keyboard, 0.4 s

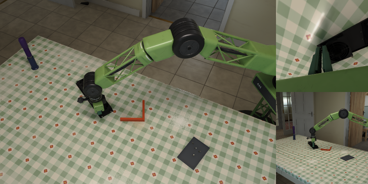R -207 1061 701, 0 100 -1, -33 1 94, 6. Base. Camera 1084, 0 78 63, 100 0 0

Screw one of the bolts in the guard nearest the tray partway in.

> z15
